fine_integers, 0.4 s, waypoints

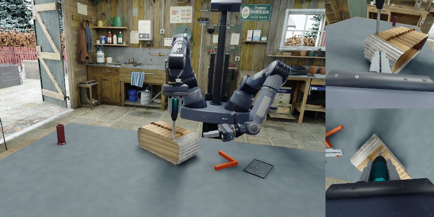R 594 -201 266, 2 1 -100, 36 -93 0, 31. L 543 -47 138, 23 -95 -19, -97 -24 0, 2. Base. Camera 1608 -47 567, -94 -20 -28, -21 98 3
59386,-20106,26586,-30806,-5697,-304,3093,54275,-4743,13843,15383,-12079,12714,179,0,0,0

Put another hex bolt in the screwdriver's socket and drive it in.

59193,-19312,26947,-31372,-5808,-287,0,54225,-4761,13771,15387,-12082,12707,0,15,-20,10
